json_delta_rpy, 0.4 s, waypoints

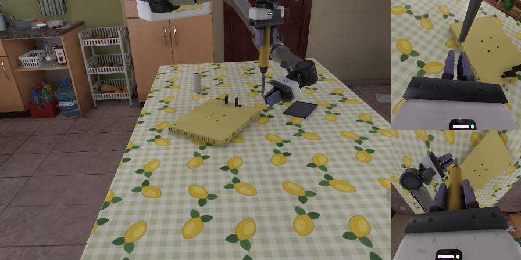R 610 54 337, 1 0 -100, -21 -98 0, 31. L 612 82 124, -5 -91 -41, -100 5 0, 11. Base. Camera 1439 -606 571, -80 38 -47, 45 89 -6

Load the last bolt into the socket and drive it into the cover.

{"right": {"position": {"x": -60.9, "y": 27.0, "z": -39.1}, "grip": 0.00}, "left": {"position": {"x": -36.4, "y": 58.0, "z": 9.3}, "rotation": {"roll": 19.1, "pitch": -12.9, "yaw": -11.9}}}
